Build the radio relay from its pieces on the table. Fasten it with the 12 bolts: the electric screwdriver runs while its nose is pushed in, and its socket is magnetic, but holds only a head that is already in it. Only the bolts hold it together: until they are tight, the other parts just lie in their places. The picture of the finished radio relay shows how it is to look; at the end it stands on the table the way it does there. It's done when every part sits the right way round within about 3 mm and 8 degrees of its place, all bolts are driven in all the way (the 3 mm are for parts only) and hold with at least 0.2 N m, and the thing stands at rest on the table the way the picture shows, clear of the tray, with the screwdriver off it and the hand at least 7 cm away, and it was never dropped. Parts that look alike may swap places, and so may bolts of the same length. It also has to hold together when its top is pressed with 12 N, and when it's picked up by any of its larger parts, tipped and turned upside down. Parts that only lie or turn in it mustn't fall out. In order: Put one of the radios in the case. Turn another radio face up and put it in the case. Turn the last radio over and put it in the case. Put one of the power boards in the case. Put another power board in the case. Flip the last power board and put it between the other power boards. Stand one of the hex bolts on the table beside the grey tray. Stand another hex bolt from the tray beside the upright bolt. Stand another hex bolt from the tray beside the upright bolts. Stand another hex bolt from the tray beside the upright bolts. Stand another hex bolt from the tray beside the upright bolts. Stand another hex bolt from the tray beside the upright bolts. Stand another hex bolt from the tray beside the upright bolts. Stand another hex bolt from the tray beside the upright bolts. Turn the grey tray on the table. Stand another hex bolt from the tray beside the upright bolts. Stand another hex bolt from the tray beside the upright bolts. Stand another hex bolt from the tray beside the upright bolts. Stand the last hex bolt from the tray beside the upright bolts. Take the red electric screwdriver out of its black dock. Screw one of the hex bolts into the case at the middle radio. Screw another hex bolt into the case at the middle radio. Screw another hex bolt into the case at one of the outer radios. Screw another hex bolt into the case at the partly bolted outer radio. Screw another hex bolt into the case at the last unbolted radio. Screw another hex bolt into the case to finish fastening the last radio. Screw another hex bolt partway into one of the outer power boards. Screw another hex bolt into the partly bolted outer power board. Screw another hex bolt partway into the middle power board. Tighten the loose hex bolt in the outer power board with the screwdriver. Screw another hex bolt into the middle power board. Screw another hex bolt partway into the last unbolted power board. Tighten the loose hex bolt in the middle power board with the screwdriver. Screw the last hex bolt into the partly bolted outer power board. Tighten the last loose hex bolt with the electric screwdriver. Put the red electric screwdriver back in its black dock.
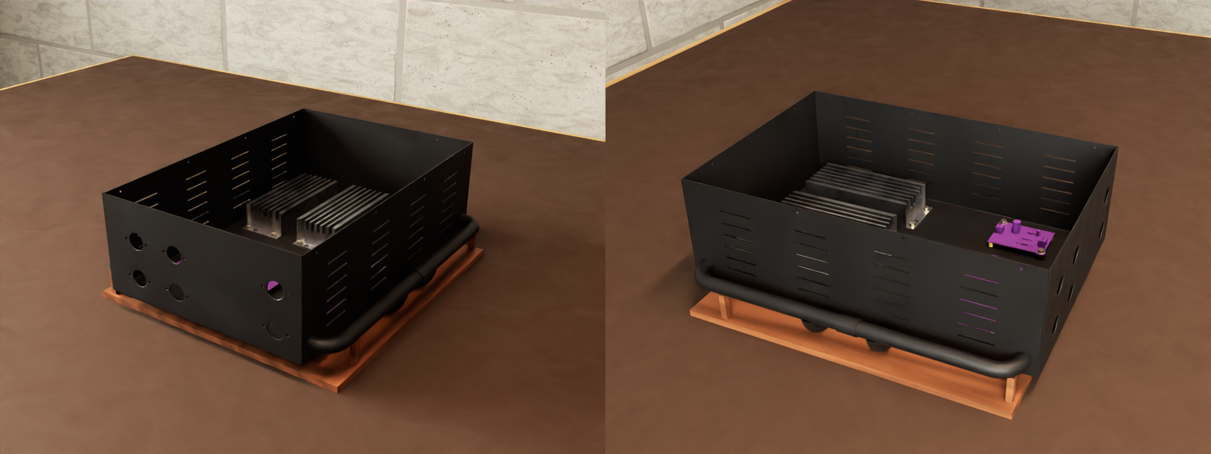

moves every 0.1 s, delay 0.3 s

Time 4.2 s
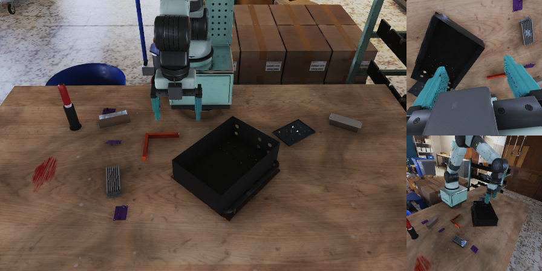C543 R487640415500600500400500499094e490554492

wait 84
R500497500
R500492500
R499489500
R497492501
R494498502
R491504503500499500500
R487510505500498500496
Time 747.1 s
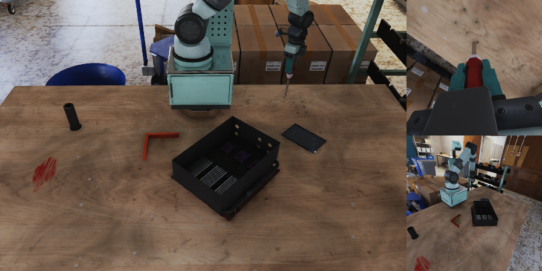C543 R597692558500600500441500420027e556565537

hold
hold
hold
R500499500
hold
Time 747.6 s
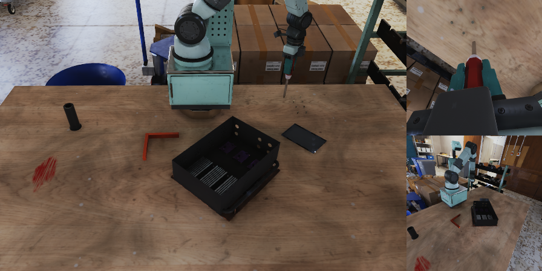C543 R595692557500600500441500420027e555565536

hold
hold
hold
R499499499
R498499499500500498500
R498499499
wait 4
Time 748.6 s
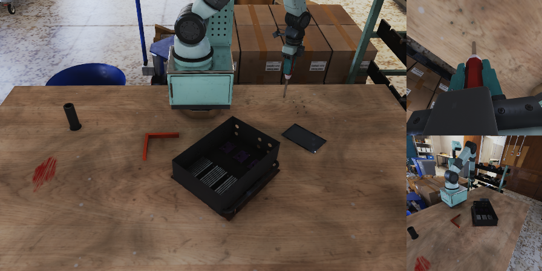C543 R594691556502600500441501420027e554564536

Re499499505
hold
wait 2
R500500499501500501500
hold
hold
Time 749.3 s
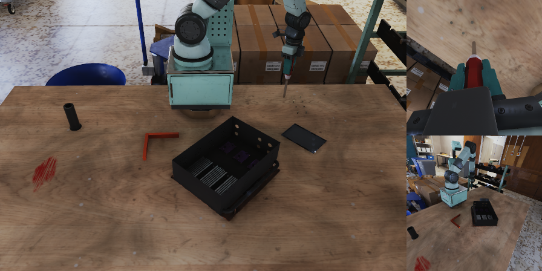C543 R594691556502600500441501420027e554563538

R501499501
hold
hold
hold
hold
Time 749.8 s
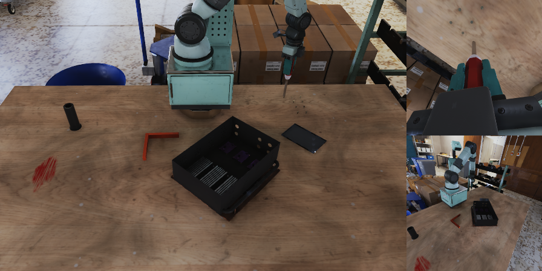C543 R594692556501600501441501420027e554564536

hold
hold
hold
R500500500
hold
hold
R500500500
hold
R500501500
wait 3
R500500500
hold
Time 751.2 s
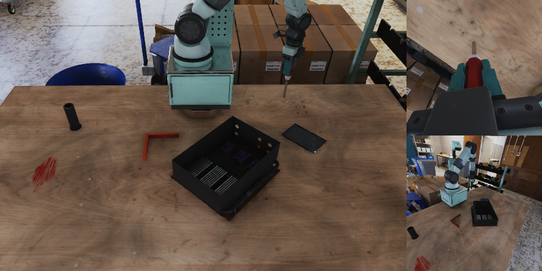C543 R595692556501600501441501420027e555564537

hold
R500500500
hold
hold
hold
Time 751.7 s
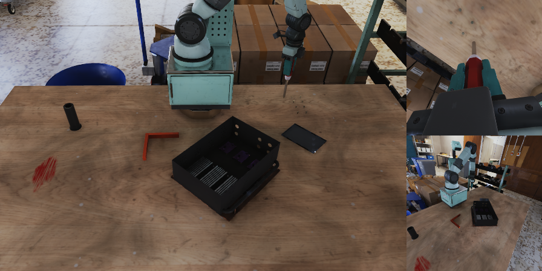C543 R595692556501600501441501420027e555564537

hold
hold
Re498498512
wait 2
R500500499
hold
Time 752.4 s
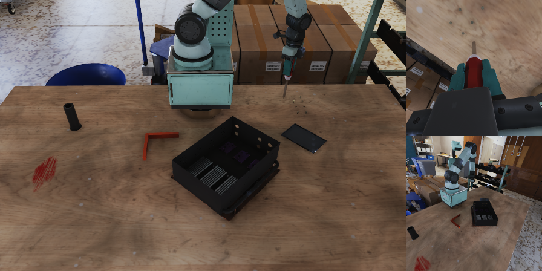C543 R595693556501600501441502420027e555564538

R500500500
hold
R500501500
hold
hold
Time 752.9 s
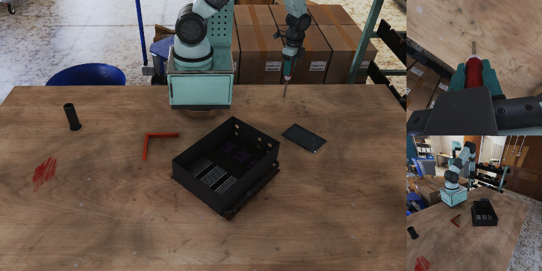C543 R595693556501600501441502420027e555564540

hold
hold
hold
hold
hold
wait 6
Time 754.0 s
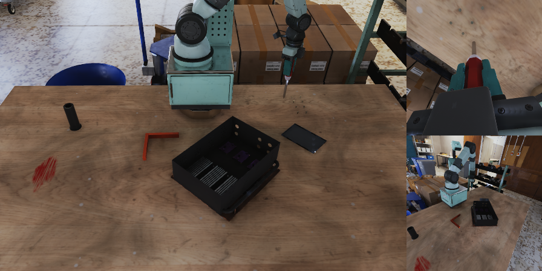C543 R595693556501600501441501420027e555564540

hold
hold
hold
hold
hold
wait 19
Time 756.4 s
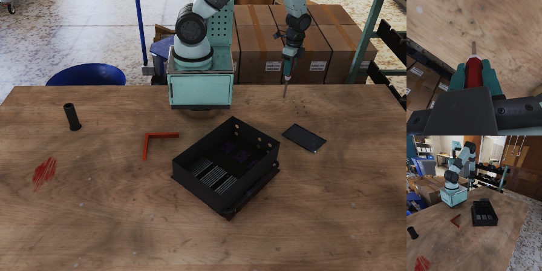C543 R595693556501600501441501420027e555564540

R499496499
R499489498
R500483494500502500500
R501482488500504500500e488491484
R501480480500507500500e487491476
R500478473500509500500
R501475467500511500500e480488477
R502473462500513500500
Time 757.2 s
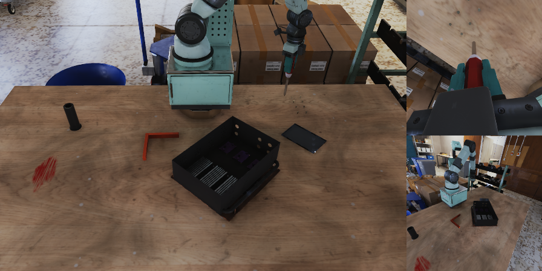C543 R594687554501600501439502421027e551561537

R502471457500514500500
R501470455500515500500
R500470453499516500500
R500470451499516500500
R498471450500516500500
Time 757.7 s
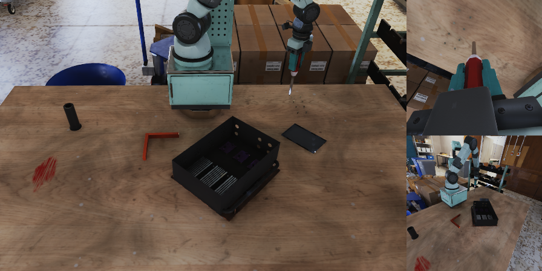C543 R595675536501600501424502435027e541555525

R495473451500516500500
R490480452500517500500
R486485447500518501500
R482491446500518501500
R479494446499518500500
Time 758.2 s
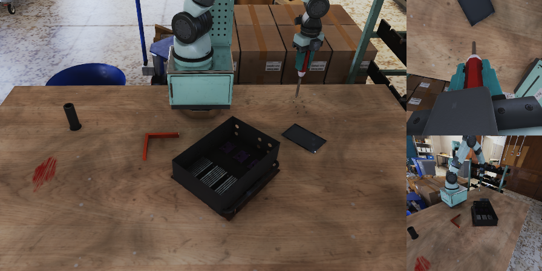C543 R594660512501600500409501459027e530550520

R476497449499518500500
R473498450500518500500
R472499452500518500500
R472500451500518500500
R470501453500518501500
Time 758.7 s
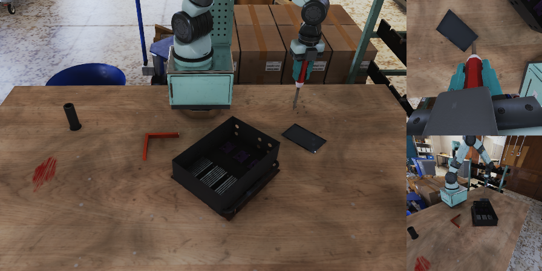C543 R584656485501600500401501490027e524549514

R467502457500517501500
R462503460499518500500
R459505463499517500500
R455506464500517500500
R455506464500517500500
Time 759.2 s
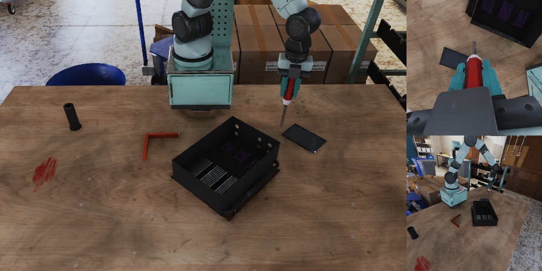C543 R569656461500600500402500521027e520551507

R457506466500517500500
R460506469500515501500
R466507475500513501500
R471508478500511500500
R476513482500510500500
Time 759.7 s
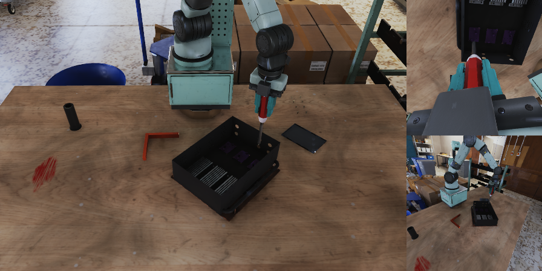C543 R547659443500600500413501550027e514552500

R481519486500508500500
R487525490500505500500
R492529493500503500500
R496532496
R499532499
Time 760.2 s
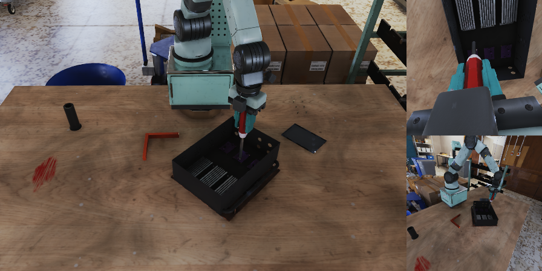C543 R533666432500600500425500566027e511556492

R500528500
R500523500
R500514500
R500506501
hold
